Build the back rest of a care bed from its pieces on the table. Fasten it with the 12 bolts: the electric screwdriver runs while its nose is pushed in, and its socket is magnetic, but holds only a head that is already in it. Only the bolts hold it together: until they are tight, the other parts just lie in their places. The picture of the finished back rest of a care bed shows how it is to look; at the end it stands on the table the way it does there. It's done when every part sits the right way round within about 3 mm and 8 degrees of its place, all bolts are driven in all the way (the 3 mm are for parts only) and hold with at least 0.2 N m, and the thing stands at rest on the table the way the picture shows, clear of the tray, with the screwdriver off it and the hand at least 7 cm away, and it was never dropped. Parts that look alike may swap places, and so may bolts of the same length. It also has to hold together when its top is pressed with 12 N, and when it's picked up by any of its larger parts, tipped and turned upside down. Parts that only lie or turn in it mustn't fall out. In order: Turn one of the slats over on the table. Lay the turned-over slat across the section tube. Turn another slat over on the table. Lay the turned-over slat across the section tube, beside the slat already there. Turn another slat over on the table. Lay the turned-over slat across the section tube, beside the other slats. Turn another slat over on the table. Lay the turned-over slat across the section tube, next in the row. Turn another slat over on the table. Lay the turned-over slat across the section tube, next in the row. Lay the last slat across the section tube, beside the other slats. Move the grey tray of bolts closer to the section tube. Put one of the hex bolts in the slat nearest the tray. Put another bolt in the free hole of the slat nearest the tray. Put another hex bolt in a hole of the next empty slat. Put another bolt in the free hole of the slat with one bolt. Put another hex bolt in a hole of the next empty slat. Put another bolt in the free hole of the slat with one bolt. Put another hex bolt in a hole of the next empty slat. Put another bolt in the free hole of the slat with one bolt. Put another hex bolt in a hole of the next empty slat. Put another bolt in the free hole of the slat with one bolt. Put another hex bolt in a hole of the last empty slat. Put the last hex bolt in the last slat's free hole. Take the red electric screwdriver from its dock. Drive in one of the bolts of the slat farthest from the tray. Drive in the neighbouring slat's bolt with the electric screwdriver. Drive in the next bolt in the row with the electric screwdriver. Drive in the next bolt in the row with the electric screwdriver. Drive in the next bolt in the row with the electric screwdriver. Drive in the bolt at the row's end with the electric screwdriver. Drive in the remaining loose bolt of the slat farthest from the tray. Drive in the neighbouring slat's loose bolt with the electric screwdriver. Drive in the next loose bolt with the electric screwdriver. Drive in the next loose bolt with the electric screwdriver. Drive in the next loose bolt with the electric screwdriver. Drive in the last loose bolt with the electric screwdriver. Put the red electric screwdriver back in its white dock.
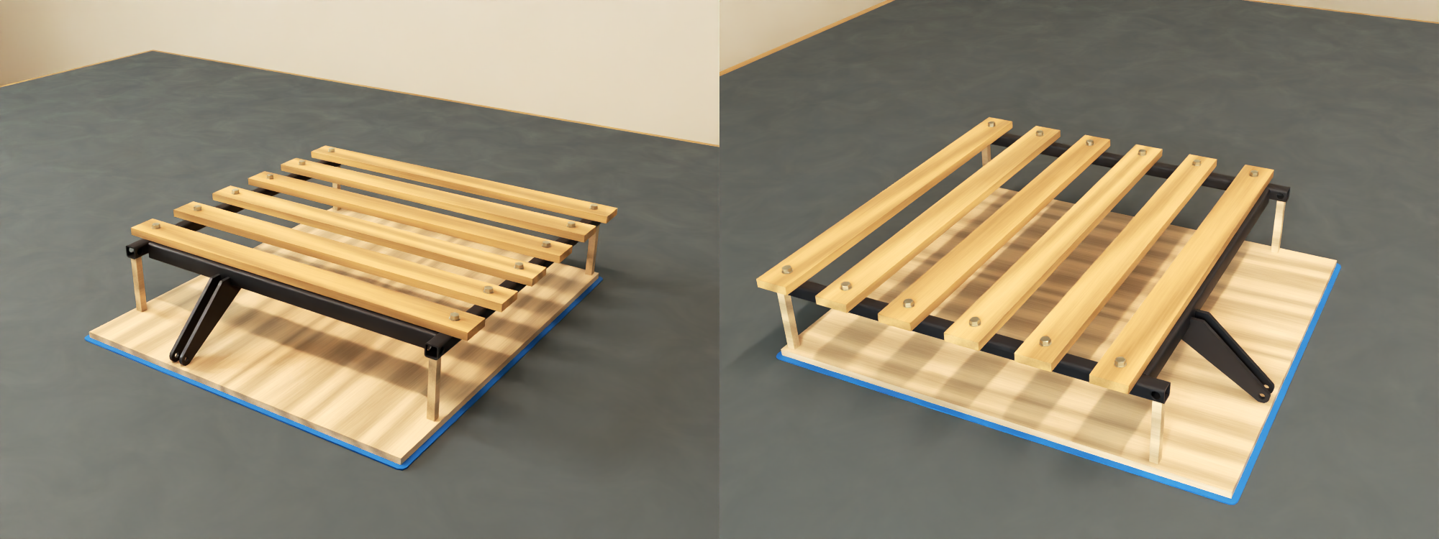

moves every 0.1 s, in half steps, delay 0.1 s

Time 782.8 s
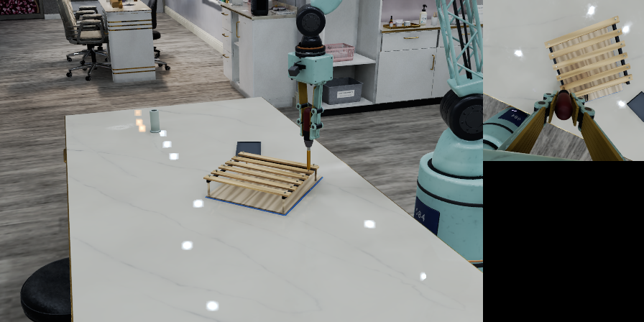C522 R551645668503600501442501582032e626472660

hold
R500500500500492500500
R500498500500462500500
R500498500500434500500
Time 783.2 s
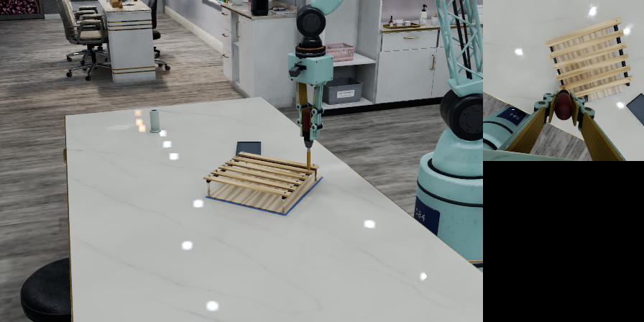C522 R551646668503600502437501578032e626472660

R500500500500422500500
R500500500500422500500
R500500500500420500500
R502500499500428500500
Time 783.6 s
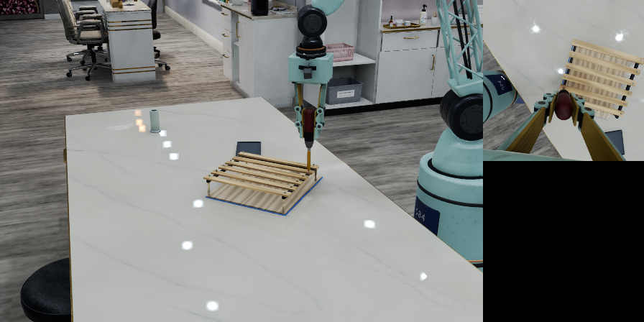C522 R551646668502600503404501528032e626472660

R500500500501458502500
R500500500
hold
hold
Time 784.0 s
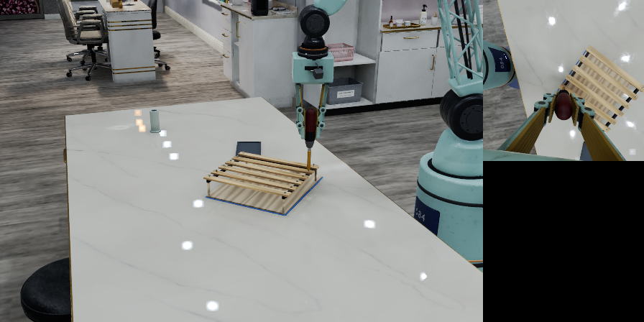C522 R552646668500600504400500502032e627471659

hold
hold
hold
hold
